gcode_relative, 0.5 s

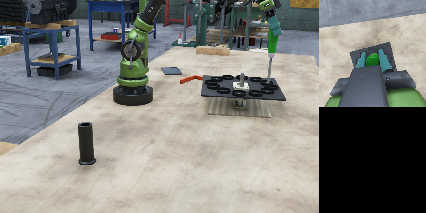R 556 47 314, 45 5 -89, 8 -100 -2, 37. Camera 563 -1418 504, -28 90 -33, 95 30 1

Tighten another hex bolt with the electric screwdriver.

G91 G1 X-6.1 Y77.4 Z-9.1 A0.0 B0.1 C4.4 S26.5
